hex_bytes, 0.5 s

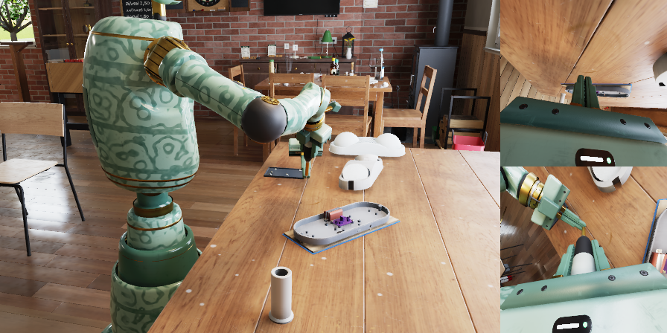R 168 367 1222, 4 82 57, 73 37 -58, 30. L 174 475 1311, -4 74 -67, 100 0 -6, 1. Base. Camera 542, -1 32 95, 100 2 0

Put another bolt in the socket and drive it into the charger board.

7FF7F27F580E7FDCC5FFF800800800800800800FF3800800800
